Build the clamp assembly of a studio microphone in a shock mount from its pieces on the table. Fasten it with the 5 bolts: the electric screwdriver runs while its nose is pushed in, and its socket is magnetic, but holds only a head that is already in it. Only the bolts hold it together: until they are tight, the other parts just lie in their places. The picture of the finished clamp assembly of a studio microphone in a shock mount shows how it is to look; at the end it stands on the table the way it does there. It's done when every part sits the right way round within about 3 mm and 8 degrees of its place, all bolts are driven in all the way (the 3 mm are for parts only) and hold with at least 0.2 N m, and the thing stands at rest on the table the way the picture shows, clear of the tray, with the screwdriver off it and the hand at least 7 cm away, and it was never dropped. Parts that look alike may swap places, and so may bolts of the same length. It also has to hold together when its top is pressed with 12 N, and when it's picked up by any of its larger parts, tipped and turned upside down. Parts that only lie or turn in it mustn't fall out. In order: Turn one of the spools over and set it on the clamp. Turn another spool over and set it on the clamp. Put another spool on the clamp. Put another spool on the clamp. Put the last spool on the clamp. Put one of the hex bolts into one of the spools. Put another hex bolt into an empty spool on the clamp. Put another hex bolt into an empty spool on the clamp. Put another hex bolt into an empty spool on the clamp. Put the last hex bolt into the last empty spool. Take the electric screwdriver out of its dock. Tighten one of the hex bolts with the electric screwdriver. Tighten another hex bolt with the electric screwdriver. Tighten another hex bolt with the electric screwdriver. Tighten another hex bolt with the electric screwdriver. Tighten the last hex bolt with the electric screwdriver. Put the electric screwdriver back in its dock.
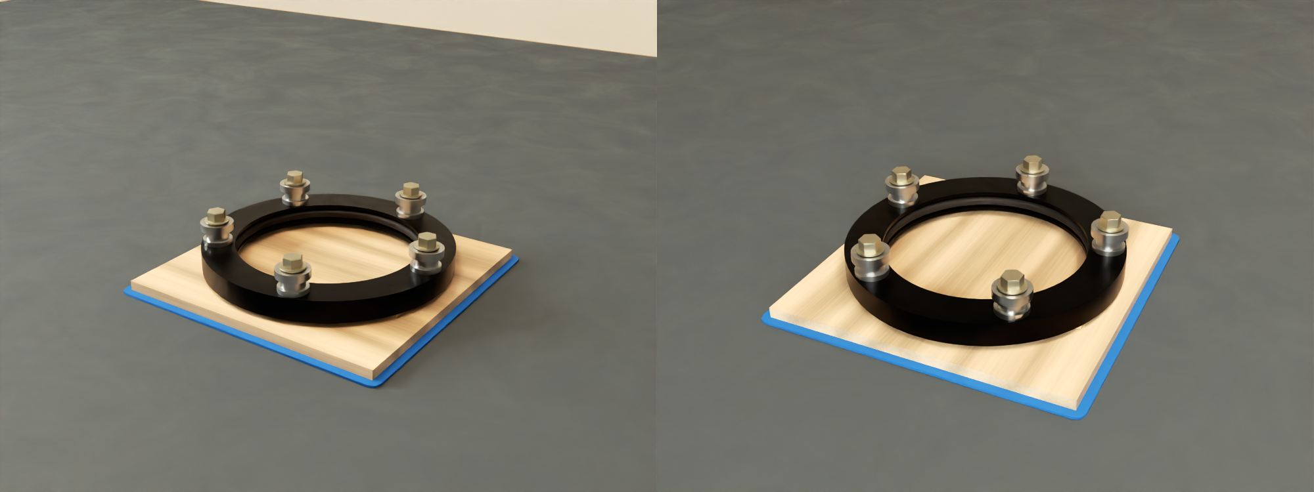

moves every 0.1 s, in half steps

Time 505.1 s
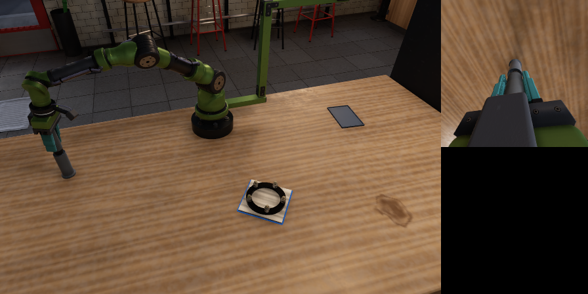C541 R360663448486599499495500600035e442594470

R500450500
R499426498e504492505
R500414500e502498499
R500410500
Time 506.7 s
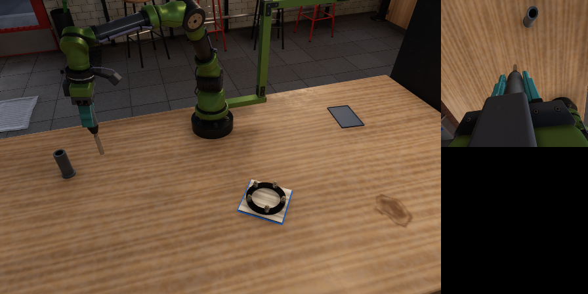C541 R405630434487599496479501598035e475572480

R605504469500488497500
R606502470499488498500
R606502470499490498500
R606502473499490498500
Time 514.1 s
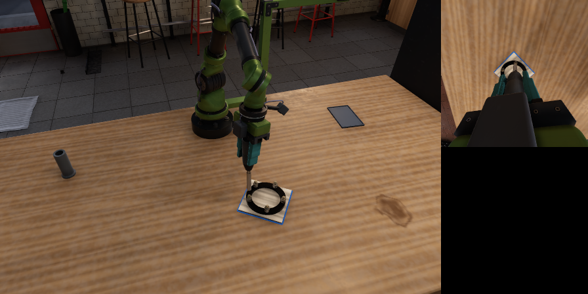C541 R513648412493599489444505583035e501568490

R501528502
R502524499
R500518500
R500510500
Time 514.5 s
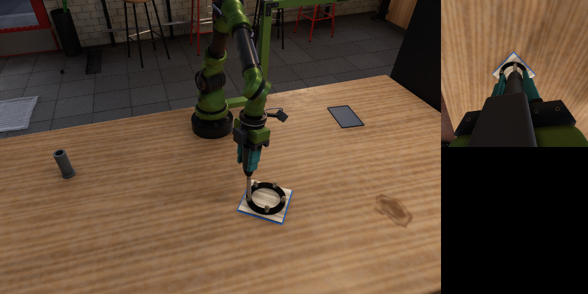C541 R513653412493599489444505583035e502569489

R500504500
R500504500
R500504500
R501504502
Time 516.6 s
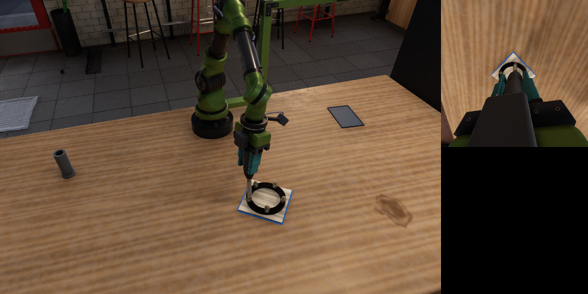C541 R514656412492599491444503583035e504570487

R509508495503500508500
R506508498
R502508499
hold
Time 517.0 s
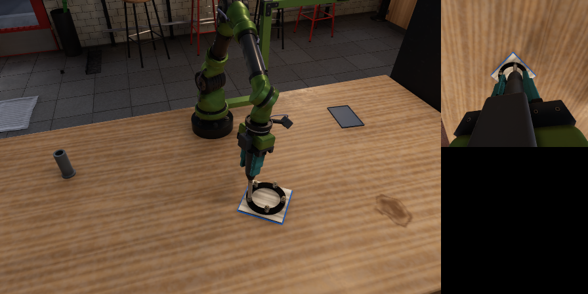C541 R515656411488599492444500583035e506571486

R500508500
hold
R500508500
R500508500500500500500
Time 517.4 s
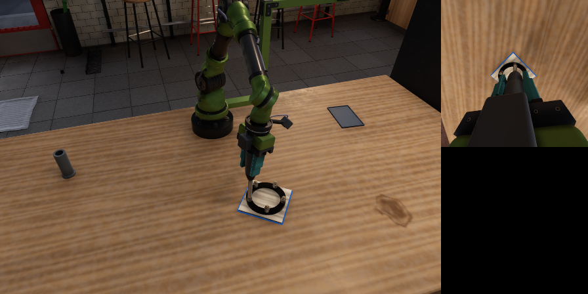C541 R515657411488599492444500583035e506571485

hold
R500508500
hold
R500510500
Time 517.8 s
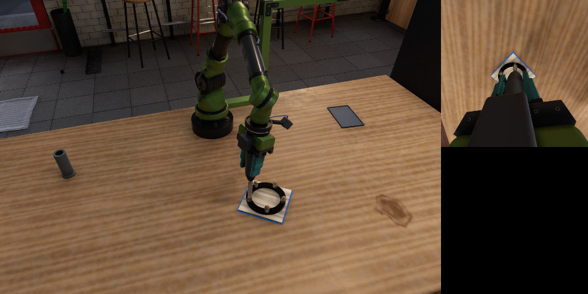C541 R515657411488599493444500583035e506571485

hold
hold
hold
hold
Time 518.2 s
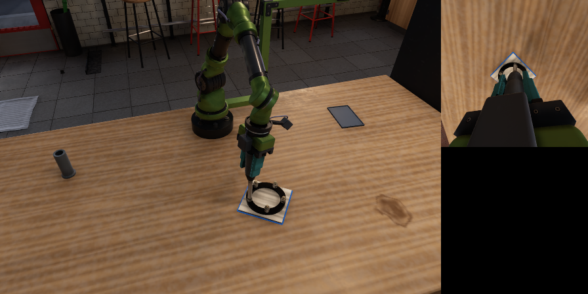C541 R515657411488599493444500583035e506571485

R500508500
hold
R500508500
hold
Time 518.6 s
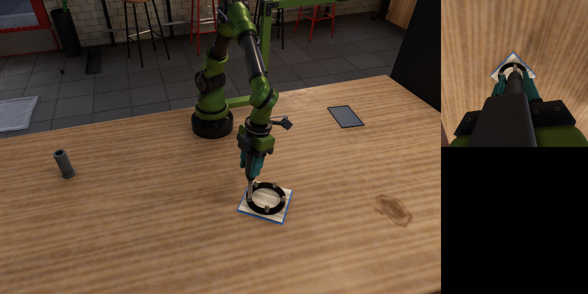C541 R515657411488599493444500583035e506571485

R500508500
hold
R500508500
hold
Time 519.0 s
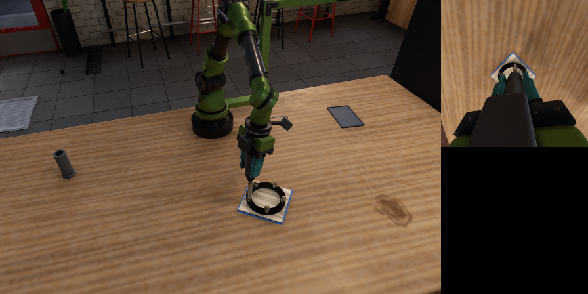C541 R515658411488599493444500583035e506571485

R500508500
hold
R500508500
hold
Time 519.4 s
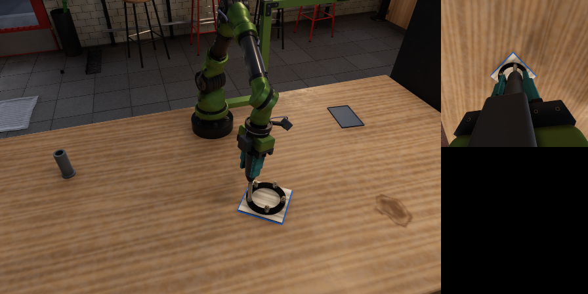C541 R515658411488599493444500583035e506571485

R500508500
R500510500
hold
R498508501
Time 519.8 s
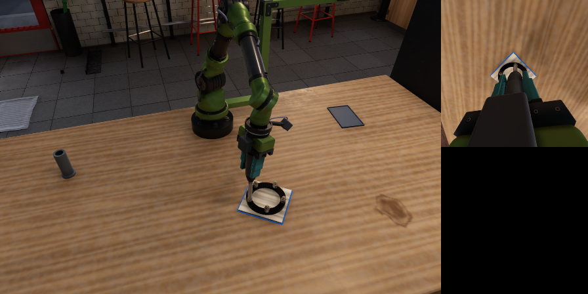C541 R515658411489599493444500583034e506571485

hold
hold
hold
hold
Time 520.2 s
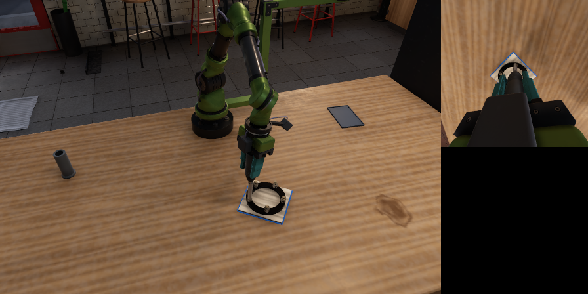C541 R515658411489599492444500583034e506571485

hold
Re487500493
hold
hold
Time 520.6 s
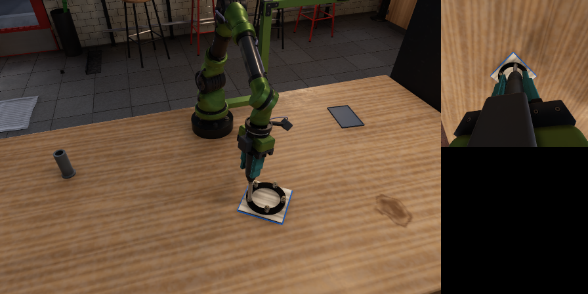C541 R515658411489599492444500583034e504571484

hold
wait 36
R498502501
R500480500
R502458499
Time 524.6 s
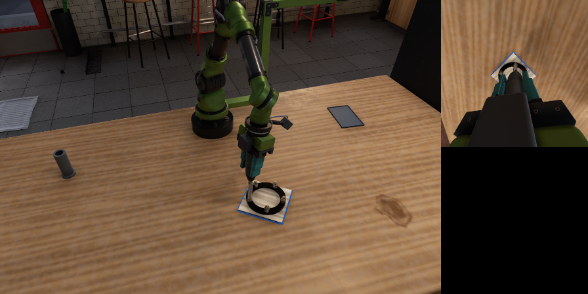C541 R515657411489599492444500583034e504571485

R503456498
R508468497
R520480487
R533486474498500501500
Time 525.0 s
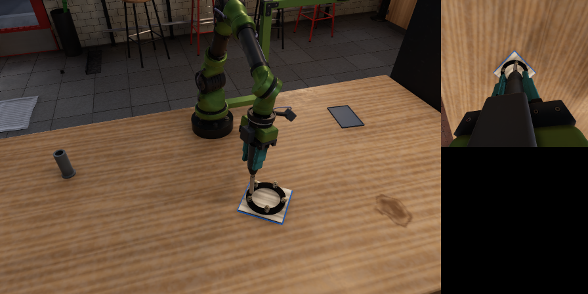C541 R517650410488599492444500583034e504571485

R543492467
R546496464498498501500
R537496469
R524496479497500500500
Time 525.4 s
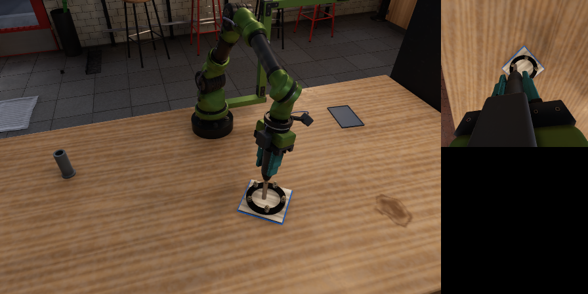C541 R526648402487599492444500583034e509575479

R513498490
hold
R500498500
hold
hold
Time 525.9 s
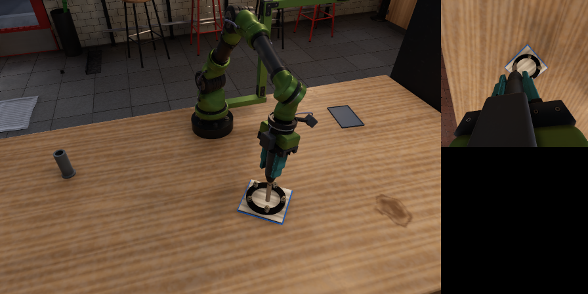C541 R528648401487599491444501583034e510576478

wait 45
R501500502
R501508502
R503514500
R503518500
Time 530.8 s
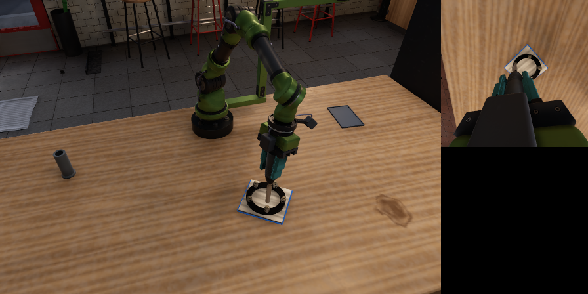C541 R528650401487599491444501583034e510576478

R501518502
R500514500
R500510500
R500506500
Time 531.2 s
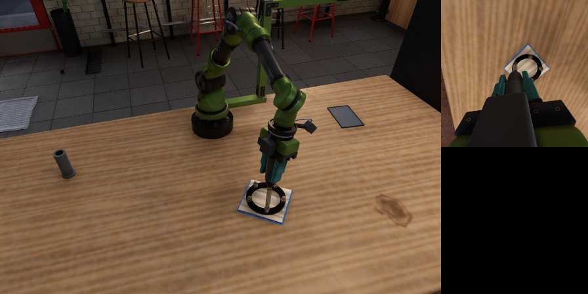C541 R528653401487599491444501583034e511577478

R500504500
R500504500
R500504500
R498506501
